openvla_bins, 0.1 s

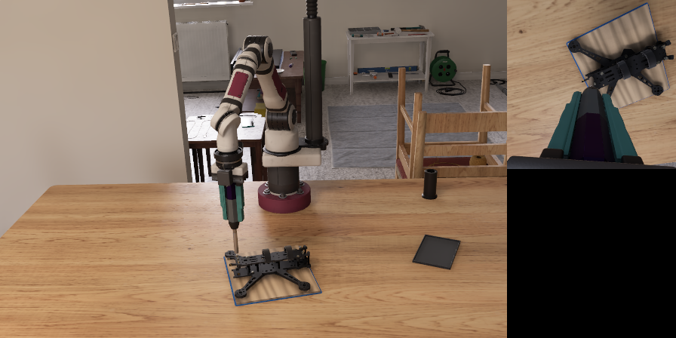R -50 115 1444, 6 92 39, 94 8 -34, 28. Camera 830, -6 -92 -38

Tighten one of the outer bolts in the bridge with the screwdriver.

128 129 129 127 128 128 0
